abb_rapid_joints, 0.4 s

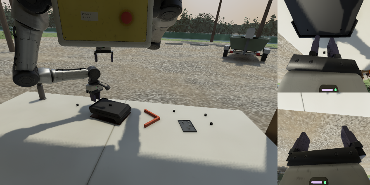R joints 63 9 -80 96 64 -98 83, 445 54 1075, -1 0 -100, 0 100 0, 94. L joints 18 31 -67 110 28 -88 115, 299 113 854, 0 0 -100, -75 66 0, 26. Torso joints 522. Base. Camera -604 -33 1287, 91 -14 -40, -14 -99 3
T_ROB_R: MoveAbsJ [63.3,9.3,-79.6,96.4,64.1,-97.9,82.9], vmax, fine, tool0;
T_ROB_R: g_MoveTo 94.0;
T_ROB_L: MoveAbsJ [18.0,31.2,-66.8,110.0,28.2,-88.3,114.8], vmax, fine, tool0;
T_ROB_L: g_MoveTo 26.2;
Set_torso [522.3];
Set_base [0.0,0.0,0.0];

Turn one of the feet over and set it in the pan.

T_ROB_R: MoveAbsJ [63.3,9.3,-79.6,96.4,64.2,-98.0,82.8], vmax, fine, tool0;
T_ROB_L: MoveAbsJ [22.5,39.7,-66.4,103.7,36.5,-78.0,96.7], vmax, fine, tool0;
Set_base [0.1,-0.1,0.0];
